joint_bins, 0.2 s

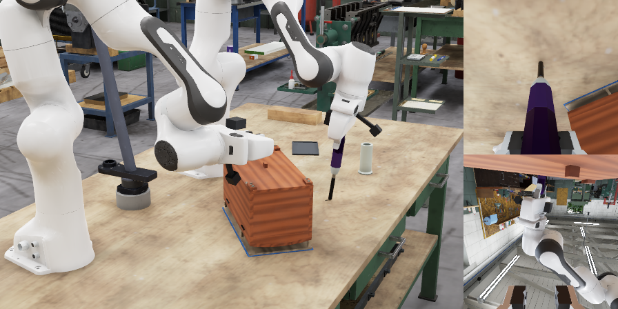R joints 27 -11 -5 158 120 67 27, 425 -65 285, 25 96 -7, -97 25 -1, 25. L joints 19 4 -12 136 5 51 -170, 517 294 183, -20 -3 -98, 11 -99 0, 28. Camera 1131 -1455 757, -46 83 -32, 88 48 -1

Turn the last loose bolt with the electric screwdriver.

128 128 128 128 128 128 128 79 126 132 127 123 128 129 124 0
